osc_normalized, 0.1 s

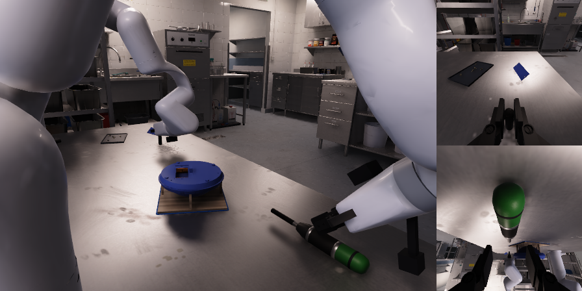R 510 -362 77, 0 70 -72, -100 0 -1, 52. L 510 443 66, 1 95 -31, 100 -1 0, 14. Camera 101 -587 343, 54 79 -30, 83 -56 1

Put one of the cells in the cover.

[0.000, 0.000, 0.000, 0.000, 0.000, 0.000, -0.17, 0.000, 0.000, 0.037, 0.000, 0.000, 0.000, 0.99]
